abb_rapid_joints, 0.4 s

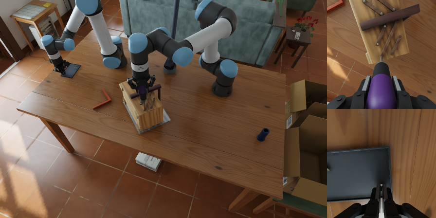R joints -69 8 135 142 90 20, 326 -742 34, 0 0 -100, 100 1 0, 3. L joints 26 16 68 85 90 56, 554 33 367, 0 0 -100, -50 87 0, 35. Camera 1204 375 1169, -57 -20 -80, -34 94 0
T_ROB_R: MoveAbsJ [-69.0,7.7,134.7,142.2,90.0,20.2], vmax, fine, tool0;
T_ROB_R: g_MoveTo 2.9;
T_ROB_L: MoveAbsJ [25.8,16.4,68.3,85.0,90.3,55.9], vmax, fine, tool0;
T_ROB_L: g_MoveTo 35.5;

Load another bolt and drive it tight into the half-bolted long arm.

T_ROB_R: MoveAbsJ [-69.9,6.9,135.8,142.5,90.0,19.3], vmax, fine, tool0;
T_ROB_R: g_MoveTo 3.9;
T_ROB_L: MoveAbsJ [25.9,16.6,68.1,84.7,90.4,55.9], vmax, fine, tool0;
T_ROB_L: g_MoveTo 25.7;
